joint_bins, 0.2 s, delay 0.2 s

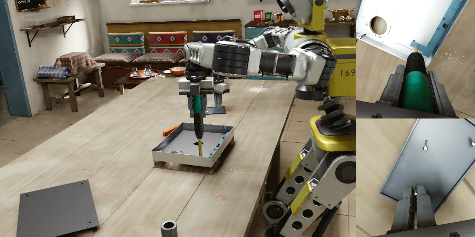R joints 70 79 -92 91 -94 68 -37, 389 -467 27, 0 0 -100, 77 -64 0, 6. L joints 108 39 -103 109 -78 84 -21, 408 134 205, 0 0 -100, -100 0 0, 31. Torso joints 377. Base. Camera 238 1359 647, 18 -92 -34, -98 -16 -7

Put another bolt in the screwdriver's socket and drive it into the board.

126 127 128 127 128 126 114 0 129 128 129 128 129 129 128 0 128 128 128 128
